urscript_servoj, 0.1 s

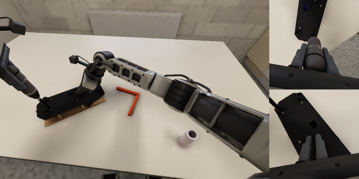R joints 57 -8 -63 57 -107 61 -42, 478 206 85, 0 68 -73, 100 1 1, 9. L joints 77 67 -61 111 -88 107 -22, 396 313 238, 0 -1 -100, -91 -42 0, 35. Torso joints 385. Base. Head -6 50. Camera 117 -8 493, 64 -7 -77, -10 -99 0
servoj([1.0002, -0.1413, -1.0973, 0.9929, -1.8758, 1.0607, -0.7306]) # right
rq_move(233) # right
servoj([1.3451, 1.1635, -1.0616, 1.9411, -1.5413, 1.8724, -0.3791]) # left
rq_move(174) # left
set_torso([0.385])
set_base([0.000, 0.000, 0.0000])
set_head([-0.1043, 0.8734])

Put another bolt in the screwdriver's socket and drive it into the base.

servoj([0.9998, -0.1404, -1.0976, 0.9949, -1.8764, 1.0605, -0.7296]) # right
servoj([1.3398, 1.1659, -1.0628, 1.9438, -1.5447, 1.8661, -0.3799]) # left
rq_move(197) # left
set_base([0.000, 0.000, -0.0001])
